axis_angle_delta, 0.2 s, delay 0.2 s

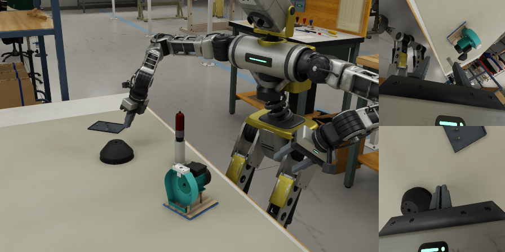R 397 -410 85, 18 -34 -92, -96 -26 -9, 2. L 382 337 196, 9 -70 -71, 64 -51 58, 56. Base. Camera 1278 920 724, -62 -68 -38, -74 67 1

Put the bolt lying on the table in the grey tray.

right position: -2.8 -8.8 -1.3; rotation: -0.99 -0.09 0.12 12.3; gripper: 0.5
left position: 0.0 0.0 0.0
base: 0.0 0.0 0.0
